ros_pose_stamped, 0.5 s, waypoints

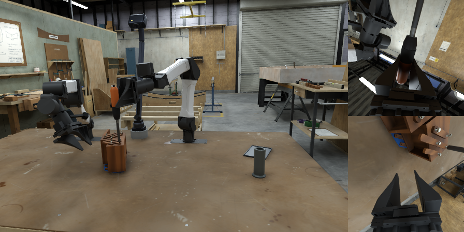R 496 -54 118, 9 52 -85, -6 86 51, 40. L 469 72 269, 86 -49 -11, 49 87 0, 29. Camera 1331 450 419, -96 -17 -21, -17 99 -3
right_pose: {position: {x: 0.4957, y: -0.0542, z: 0.1178}, orientation: {x: -0.019, y: 0.962, z: 0.268, w: 0.054}}
right_gripper: {position: 0.0402}
left_pose: {position: {x: 0.4687, y: 0.0716, z: 0.2689}, orientation: {x: 0.192, y: 0.718, z: -0.170, w: 0.647}}
left_gripper: {position: 0.0295}

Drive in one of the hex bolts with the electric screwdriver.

right_pose: {position: {x: 0.4957, y: -0.0542, z: 0.1178}, orientation: {x: -0.019, y: 0.962, z: 0.268, w: 0.053}}
left_pose: {position: {x: 0.4688, y: 0.0717, z: 0.2689}, orientation: {x: 0.192, y: 0.718, z: -0.169, w: 0.647}}
left_gripper: {position: 0.0195}
